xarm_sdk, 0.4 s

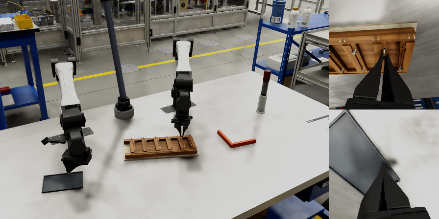R 331 -397 23, 0 0 -100, -76 65 0, 0. L 369 112 53, 21 -13 -97, 63 78 3, 6. Camera 1417 -640 873, -75 47 -48, 52 85 2
right.set_servo_cartesian([330.8, -397.0, 23.0, -179.8, -0.1, -130.5])
right.set_gripper_position(0)
left.set_servo_cartesian([369.3, 112.1, 53.2, 178.5, 14.2, 140.9])
left.set_gripper_position(69)

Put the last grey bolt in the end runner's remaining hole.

right.set_servo_cartesian([334.7, -400.2, 22.1, -179.7, 0.0, -130.5])
right.set_gripper_position(6)
left.set_servo_cartesian([364.4, 114.6, 53.2, 178.5, 14.2, 140.9])
left.set_gripper_position(32)
